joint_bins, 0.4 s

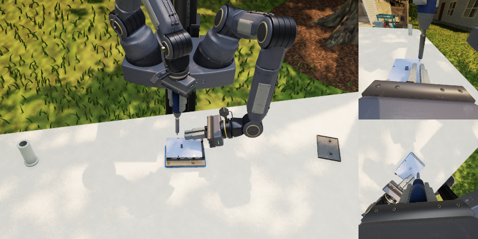R joints -47 42 -20 95 -4 56 70, 430 12 211, -1 0 -100, -60 -80 0, 32. L joints 8 64 -12 100 70 69 15, 435 51 77, -1 -96 -28, -100 1 0, 7. Torso joints 527. Base. Camera 1233 56 920, -72 -3 -69, -5 100 0

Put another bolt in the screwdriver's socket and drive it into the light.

128 132 129 133 129 120 129 0 128 128 128 128 128 128 128 20 128 128 128 128
